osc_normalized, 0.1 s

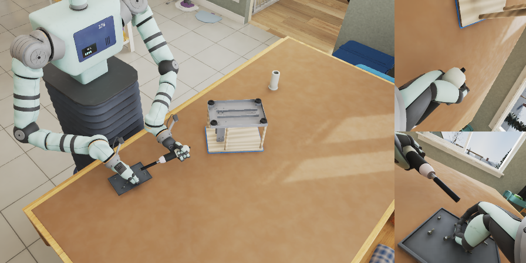R 460 -193 762, 19 34 -92, 96 -24 11, 0, tips 16 34 89, 16 45 91, 5 37 54. L 584 -42 857, 91 -31 27, -32 -11 94, 0, tips 30 -52 87, 16 -28 64, 5 -27 62. Base. Camera 1162 -674 1892, -44 54 -72, 77 64 1

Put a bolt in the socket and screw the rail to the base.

[0.000, 0.004, 0.031, 0.067, 0.039, -0.021, 0.99, 0.001, 0.010, -0.004, 0.000, 0.000, 0.000, 0.000, 0.000, 0.000, 0.000, 0.000, 0.000, 0.000, 0.000, 0.000, 1.00, 0.000, 0.000, 0.000, 0.000, 0.000, 0.000, 0.000, 0.000, 0.000, 0.000, 0.000, 0.000]
